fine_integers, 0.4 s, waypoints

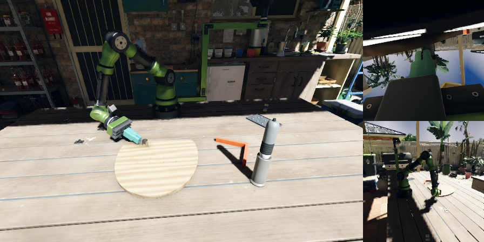R 321 -118 39, 49 80 -36, -86 52 -1, 1. Camera 906 29 422, -88 5 -47, 7 100 -2
32054,-11789,3878,-9828,17363,6688,132

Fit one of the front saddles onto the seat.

32079,-11796,3658,-9838,17376,6675,368
